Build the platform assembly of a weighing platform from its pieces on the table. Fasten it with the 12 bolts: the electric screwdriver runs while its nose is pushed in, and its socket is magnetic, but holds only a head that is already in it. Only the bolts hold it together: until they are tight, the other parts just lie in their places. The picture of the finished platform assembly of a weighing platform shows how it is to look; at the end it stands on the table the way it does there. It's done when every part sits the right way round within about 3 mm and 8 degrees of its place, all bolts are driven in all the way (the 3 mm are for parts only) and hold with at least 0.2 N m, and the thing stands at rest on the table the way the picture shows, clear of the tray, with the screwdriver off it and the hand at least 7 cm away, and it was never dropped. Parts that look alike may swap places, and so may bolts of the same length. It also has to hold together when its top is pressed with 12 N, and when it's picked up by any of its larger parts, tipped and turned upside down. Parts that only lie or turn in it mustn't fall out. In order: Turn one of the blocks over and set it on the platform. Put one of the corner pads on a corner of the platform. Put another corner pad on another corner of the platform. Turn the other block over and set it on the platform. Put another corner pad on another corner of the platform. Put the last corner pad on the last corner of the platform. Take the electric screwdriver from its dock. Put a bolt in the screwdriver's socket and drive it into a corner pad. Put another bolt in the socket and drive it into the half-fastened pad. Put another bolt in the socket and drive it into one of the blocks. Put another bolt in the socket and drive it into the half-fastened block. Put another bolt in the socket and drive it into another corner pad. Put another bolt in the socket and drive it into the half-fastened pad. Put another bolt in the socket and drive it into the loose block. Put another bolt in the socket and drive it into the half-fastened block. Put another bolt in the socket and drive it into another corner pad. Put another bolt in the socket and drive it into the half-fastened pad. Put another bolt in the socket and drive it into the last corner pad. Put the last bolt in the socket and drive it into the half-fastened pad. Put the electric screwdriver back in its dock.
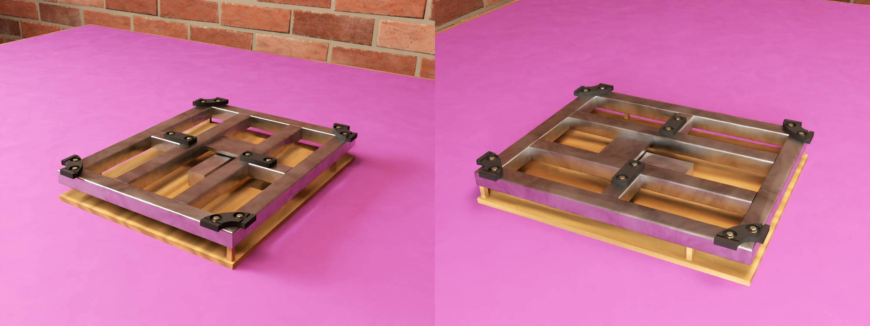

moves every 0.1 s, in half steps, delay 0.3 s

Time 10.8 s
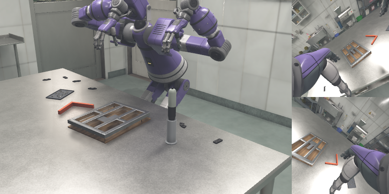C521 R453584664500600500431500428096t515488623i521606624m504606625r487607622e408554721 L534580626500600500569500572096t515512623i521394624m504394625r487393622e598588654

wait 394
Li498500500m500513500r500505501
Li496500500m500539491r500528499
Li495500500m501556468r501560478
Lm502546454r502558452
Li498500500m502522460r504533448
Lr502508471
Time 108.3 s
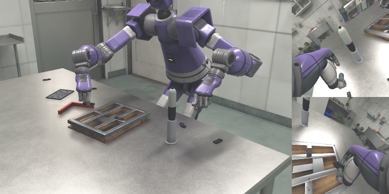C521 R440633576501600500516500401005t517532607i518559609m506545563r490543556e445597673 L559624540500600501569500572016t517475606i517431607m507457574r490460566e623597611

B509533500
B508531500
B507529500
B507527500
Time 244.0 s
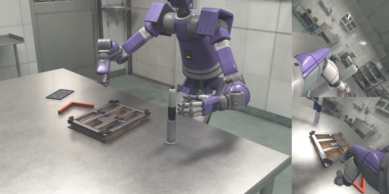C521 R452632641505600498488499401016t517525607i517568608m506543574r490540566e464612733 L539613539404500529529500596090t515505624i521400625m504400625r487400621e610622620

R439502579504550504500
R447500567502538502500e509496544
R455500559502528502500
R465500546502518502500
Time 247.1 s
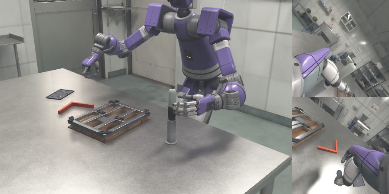C521 R427631674500600500431500428016t517525607i517568608m506543574r490540566e465609758 L533613541404500529529500596090t515506624i521400625m504400625r487400621e608623621

L448500517
L458500513
L470500508
L484500506
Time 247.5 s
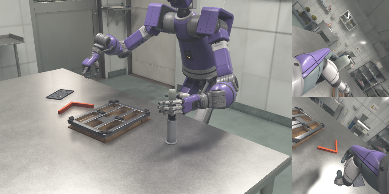C521 R427631674500600500431500428016t517525607i517568608m506543574r490540566e465609758 L520613544404500529529500596090t515506624i521400625m504400625r487400621e603624622

hold
L498500500
hold
hold
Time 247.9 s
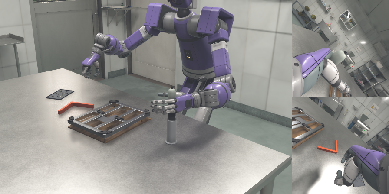C521 R427631674500600500431500428016t517525607i517568608m506543574r490540566e465609758 L514613546404500529529500596090t515506624i521400625m504400625r487400621e600625622

Lt501500500i500503501
Lt505488502i500526499m500511500r500504501
Lt512465499i500553481m501540487r501527498
Lt514446490i500554450m501556462r502558473
Lt513450482i499530443m501544443r502556448
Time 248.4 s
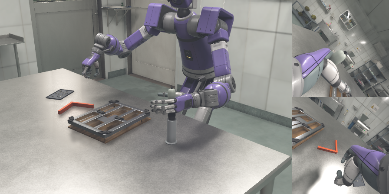C521 R427631674500600500431500428016t517525607i517568608m506543574r490540566e465609758 L514613546404500528528500596089t515505624i521402626m504401625r487400621e599625622

Lt508468483i500506463m500519453r502532446
Lt504485488i500498487r501506465
Lt502492494i500495491m500499489r501499485
Lt500494494i500494490m500496492r500498489
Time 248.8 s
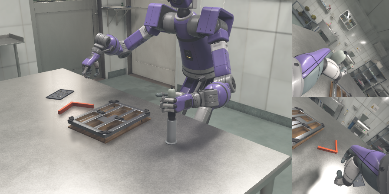C521 R427631674500600500431500428016t517525607i517568608m506543574r490540566e465609758 L514613546404500528528500596000t530455617i521462580m505457588r489457595e599625622

L506500498t501496496i500494490m501496491r500497490
Lt500495496i501493490r500496489
L506500498498498498500i501492490m501495490r500496489
Lt500498499i501491490m500494490r500495489
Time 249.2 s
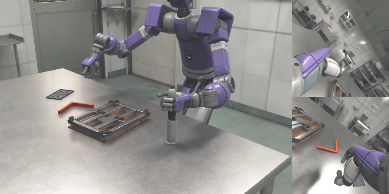C521 R427631674500600500431500428016t517525607i517568608m506543574r490540566e465609758 L513613546404499529529500596000t534439605i520463570m505462571r490465567e599625622

Lt500498499i501491489m500494489r500495488
Li501491490r500494489
Lt500497499m500493491r500494489
Li501490491m500492491r500493489
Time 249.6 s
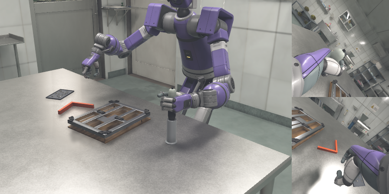C521 R427631674500600500431500428016t517525607i517568608m506543574r490540566e465609758 L513613546404499528528501596000t535437603i520462569m506463569r490465565e599626623

Lm500491491r500493488
Lr499492488
Lm500490491
Lr499492488
hold
Lm499490491r500492487
hold
Lm499490492
Lr499492487
Lm500490492
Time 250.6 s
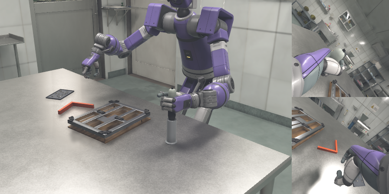C521 R427631674500600500431500428016t517525607i517568608m506543574r490540566e465609758 L513613547404498529529501596000t535436603i520462567m505463566r491465563e598626623

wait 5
Lr500492486
hold
hold
hold
hold
R496504506t500505500i501494500 L508496498
R484512518 L508488498e522492492
R476518528t500505500i501494500 L510472498
R472522534i500495500 L510452498r499492487
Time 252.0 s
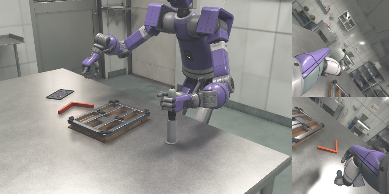C521 R427631674500600500431500428016t517525607i517568608m506543574r490540566e465609758 L513613547404498529529501596000t535436603i520462567m506463567r491466562e598626623

R476520528 L506436498m500489493
R488510514t500502499 L502424496
Rt500503499i500499499 L502416496
Rt500503500 L504408498i500490491
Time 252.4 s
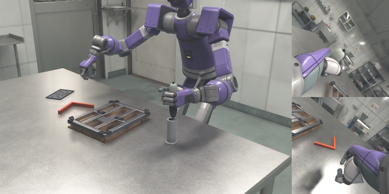C521 R422635680500600500431500428007t517531607i518561608m506543574r490540566e467608763 L514606546404498528528501596000t535436603i520462567m506463566r491466562e601624621

Rt500500499i500498499 L500418504500502496500
Rt501502499i501495498m500500498r500500498 L496436514
R500500500t501504497i501494497m500500497r500500497 L488458534500506496500
Rm500500497r500500497 L479476558498512496500
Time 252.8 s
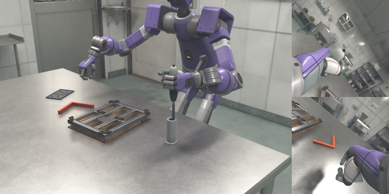C521 R421636681500600500431500428003t517534606i518560608m506543574r490540566e467608765 L514588546404498528528500596000t535436603i520462567m506463567r490466561e605619615

Rt499500502i499503502m500500502r500500502 L473486576498516498500i501490491
Rm500500502 L469494584500522500500
Rt499498502i499504502m500500502 L467500586500526498500m499489493
Rm500500501 L465500588500532498500r500491488
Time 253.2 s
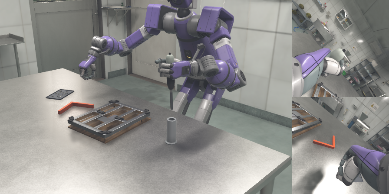C521 R421636681500600500431500428000t518537604i519554605m506543571r490540563e467608765 L511581556406500534534500594000t535436603i519462567m506463567r490466561e608616613

L465502586500536500500i502490491
L465504586500536500500r500491489
L465502586500534500500
L465502584498530500500
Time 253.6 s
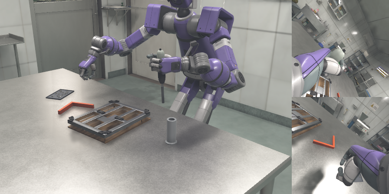C521 R421636681500600500431500428001t517535606i518559608m506543574r490540566e467608765 L504581576415500553553499585000t535436603i519462567m505463567r491466561e607618615

L467504576498524500500
L473502566500520498500
L477500558500516498500
L483500548498510500500m500490493
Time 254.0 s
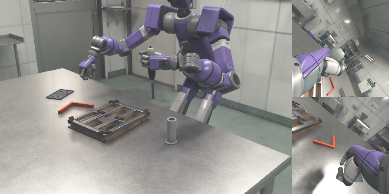C521 R421636681500600500431500428001t517535606i518559608m506543574r490540566e467608765 L497582595430499571571500570000t535436603i520462567m505463567r491466561e602620616

L488500536498506500500
L494498516r499491489
L498498504
hold
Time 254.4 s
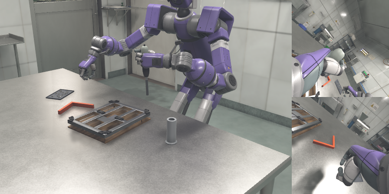C521 R421636681500600500431500428001t517535606i518559608m506543574r490540566e467608765 L493582607437499578578500563000t535436603i520462567m505463567r491466561e598622618

hold
Lr499491490
B501498500
B504493500
B507487500
L496500502 B510481500
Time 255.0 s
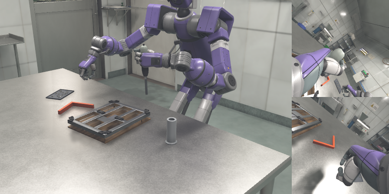C521 R421636681500600500431500428001t517535606i518559608m506543574r490540566e467608765 L492582608438499578578500562000t535436603i520462567m505463567r491466562e597622618

B513477500
Li501491491 B515473500
B517469500
B518467500
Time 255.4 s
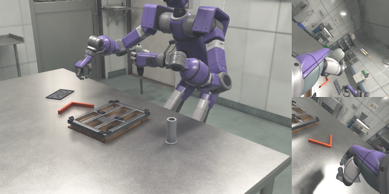C521 R414636682500600500431500428001t517535606i518559608m506543574r490540566e462608766 L485582610438499578578500562000t535436603i520462567m505463567r490466562e592622620

B519465499
B520465499
Lm500490492 B520465500
B520465500
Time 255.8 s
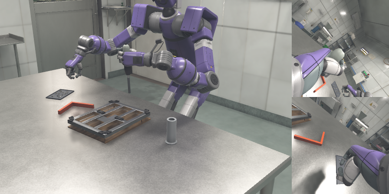C521 R399636687500600500431500428001t517535606i518559608m506543574r490540566e447608770 L470582614438499578578500562000t535436603i520462567m505463567r490466562e578622623

B519466500
B517469500
B515472500
B513477500
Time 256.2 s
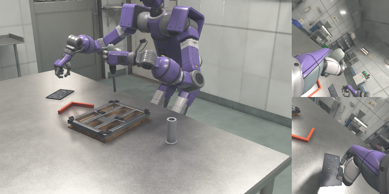C521 R382636691500600500431500428001t517535606i518559608m506543574r490540566e430608775 L453582619438499578578500562000t535436603i520462567m505463566r490466562e560622628

B510481500
B507486500
B505492500
hold
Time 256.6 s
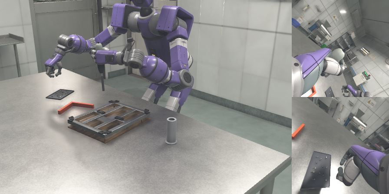C521 R369636695500600500431500428001t517535606i518559608m506543574r490540566e416608778 L440582622438499578578500562000t535436603i520462567m505463566r490466562e547622632

Lm500489493
hold
hold
Li500491491
